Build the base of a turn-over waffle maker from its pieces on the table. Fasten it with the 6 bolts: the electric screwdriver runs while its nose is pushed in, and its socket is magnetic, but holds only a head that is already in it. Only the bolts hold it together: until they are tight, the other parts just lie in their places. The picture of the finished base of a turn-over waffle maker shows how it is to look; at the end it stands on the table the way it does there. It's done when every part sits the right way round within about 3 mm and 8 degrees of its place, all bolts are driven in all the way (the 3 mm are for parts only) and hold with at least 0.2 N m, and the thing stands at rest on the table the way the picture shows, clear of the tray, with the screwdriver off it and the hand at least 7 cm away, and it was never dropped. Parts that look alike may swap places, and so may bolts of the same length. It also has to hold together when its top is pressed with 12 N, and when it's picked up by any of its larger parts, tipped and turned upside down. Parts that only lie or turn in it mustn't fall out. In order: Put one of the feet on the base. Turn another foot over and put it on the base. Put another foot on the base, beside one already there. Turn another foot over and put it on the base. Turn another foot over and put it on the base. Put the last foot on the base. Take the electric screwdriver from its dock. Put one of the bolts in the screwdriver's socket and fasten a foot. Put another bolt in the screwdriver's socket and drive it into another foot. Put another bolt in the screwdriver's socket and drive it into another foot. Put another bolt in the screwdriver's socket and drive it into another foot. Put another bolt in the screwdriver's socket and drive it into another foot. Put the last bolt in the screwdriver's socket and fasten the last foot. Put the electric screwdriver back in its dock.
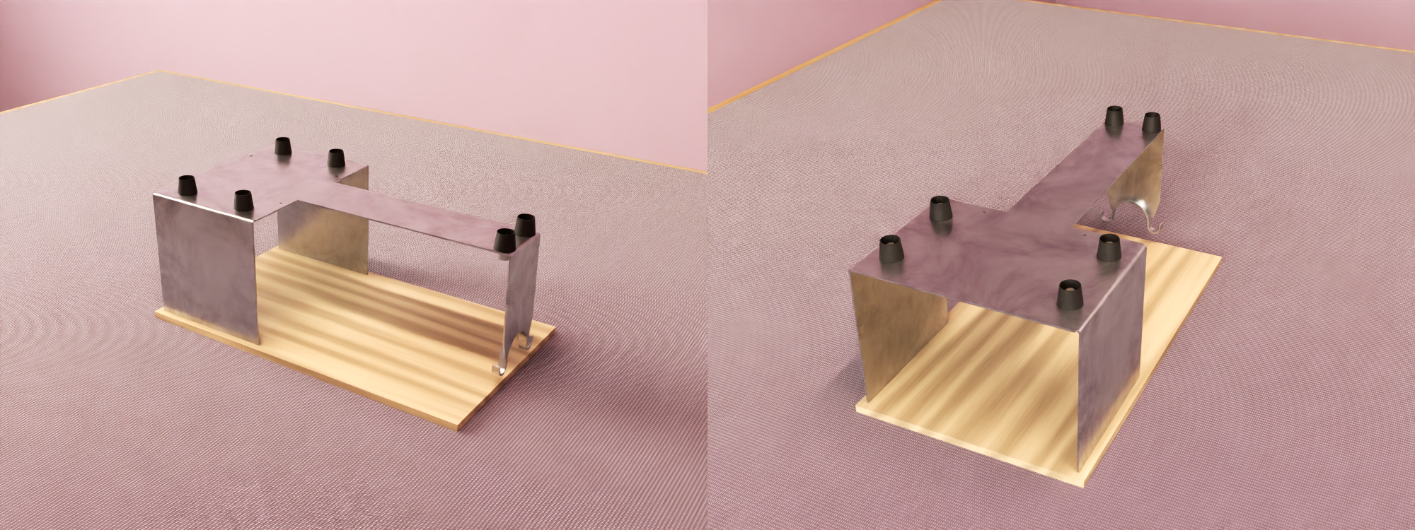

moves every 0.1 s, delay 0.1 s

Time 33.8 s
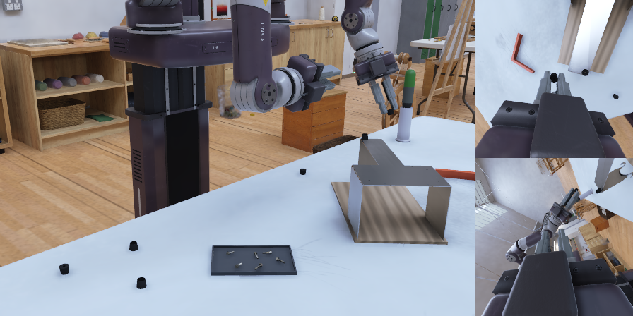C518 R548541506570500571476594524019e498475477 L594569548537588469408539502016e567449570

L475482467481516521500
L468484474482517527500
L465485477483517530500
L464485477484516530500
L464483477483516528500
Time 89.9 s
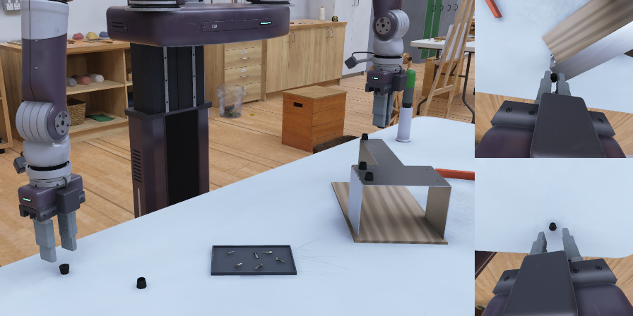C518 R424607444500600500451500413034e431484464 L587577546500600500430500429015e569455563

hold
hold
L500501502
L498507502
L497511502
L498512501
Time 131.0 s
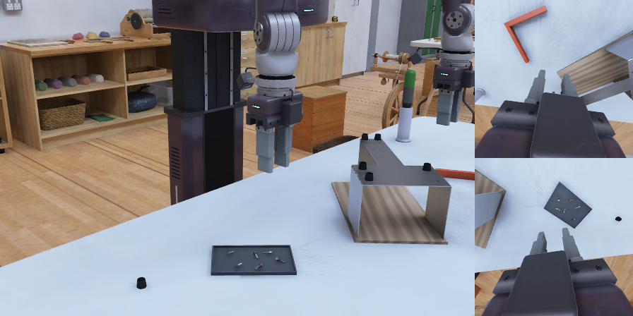C518 R514576462500600500430500429034e508451477 L623573538500600499430500429035e602453559

R458519478
R458518478
R458518478
R458518479
R458518479
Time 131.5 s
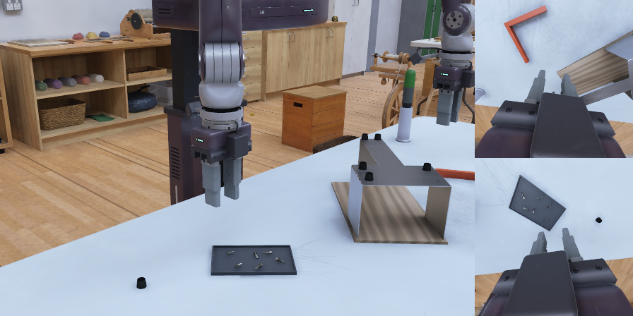C518 R491587450500600500430500429034e489462470 L623573538500600499430500429035e601453559

R457517478
R457518479
R458519479
R460521479
R469523483
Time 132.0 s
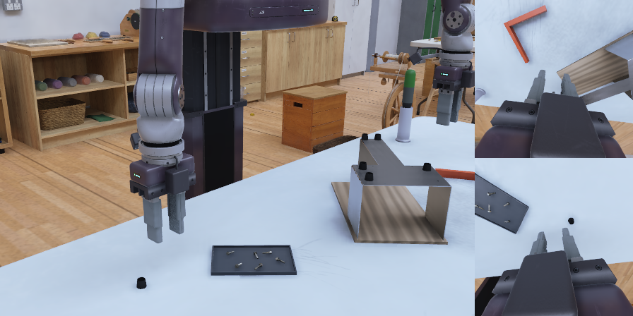C518 R468597438500600500430500429034e472477468 L623573538500600499430500429035e602453559

R483523491
R493517497
R498507500
hold
hold
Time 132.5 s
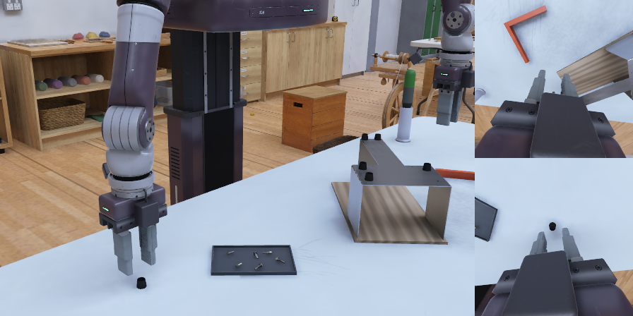C518 R459607433500600500430500429034e467491469 L623573538500600499430500429035e602453559

hold
hold
hold
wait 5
R501502500
R502509499
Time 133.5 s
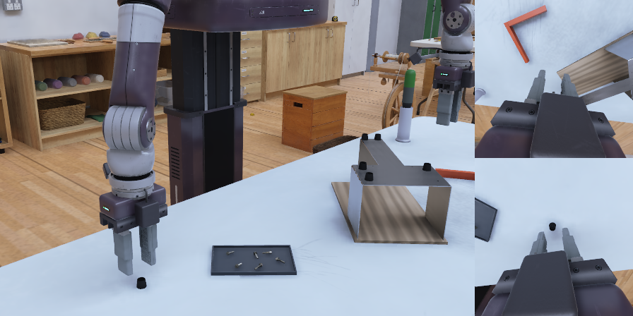C518 R459607433499600500430499429034e467491469 L623573538500600499430500429035e602453559

R503514499
R502514499
R501511500
R500507501
R500503501
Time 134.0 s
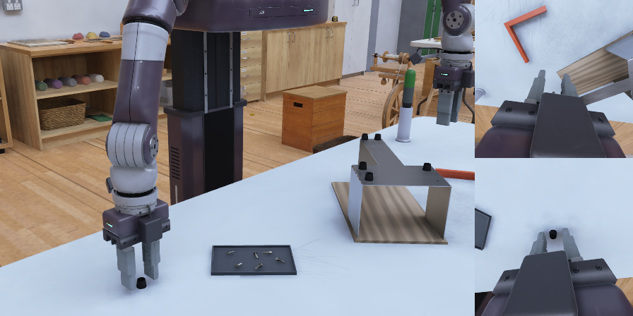C518 R460614432499600500430500429034e468499471 L623573538500600499430500429035e602453559

R500500501
hold
R500498501500500500466
hold
hold
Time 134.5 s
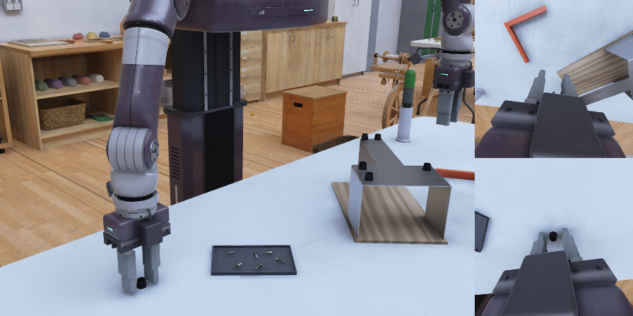C518 R460615432499600500430500429019e468500471 L623573538500600499430500429035e602453559

hold
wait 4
R500497501
R502488501
R506478503
R518473508
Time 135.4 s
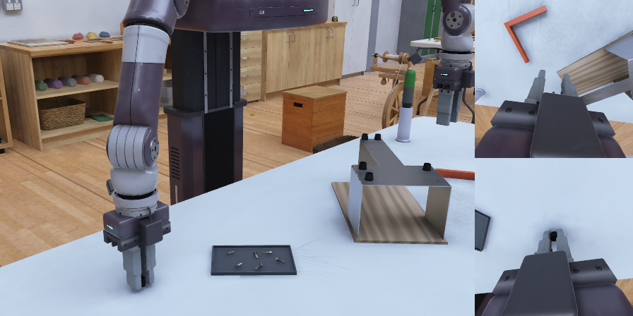C518 R461613432499600500430499429014e468498471 L623573538500600499430500429035e602453559

R531473513
R541477516
R546482517
R547485517
R546485517
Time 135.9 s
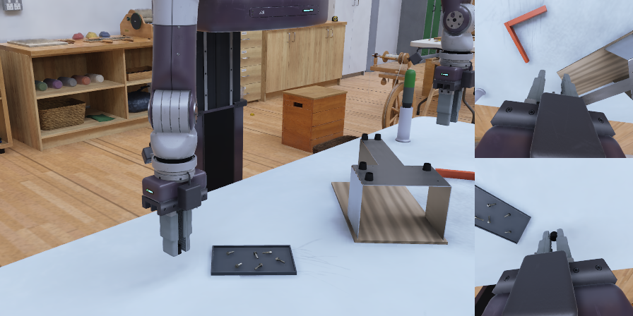C518 R478601438499600499429499429014e479480468 L623574538500600499430500429035e602453559

R546485517
R547485517
R547485518
R547485518
R547485518
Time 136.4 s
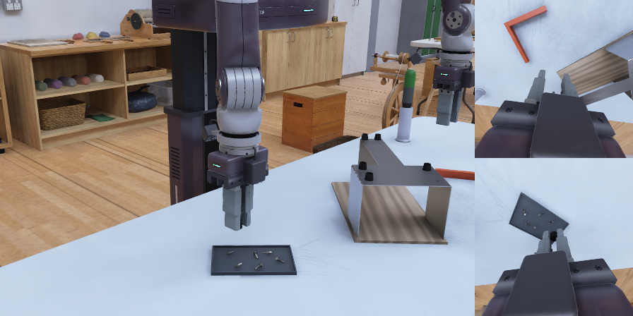C518 R503594446499600499430499429014e498471470 L623573538500600499430500429035e601453559

R546485518
R546485518
R547485518
R547484518
R547485518
